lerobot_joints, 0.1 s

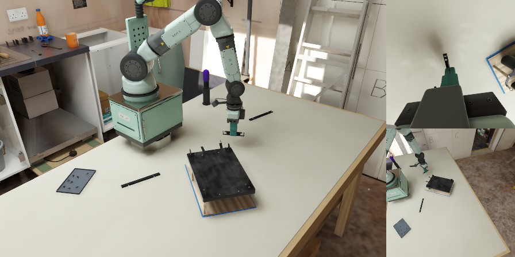R joints -33 48 3 120 -11 12 17, 327 203 63, 0 0 -100, 48 -88 0, 0. Camera 1074 -874 838, -59 64 -50, 75 66 -3
{"j1.pos": -32.8, "j2.pos": 48.3, "j3.pos": 3.0, "j4.pos": 119.8, "j5.pos": -10.6, "j6.pos": 12.3, "j7.pos": 17.2, "grip.pos": 0}

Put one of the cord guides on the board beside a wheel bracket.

{"j1.pos": -25.9, "j2.pos": 43.6, "j3.pos": 5.5, "j4.pos": 118.2, "j5.pos": -11.4, "j6.pos": 19.0, "j7.pos": 12.8, "grip.pos": 0}
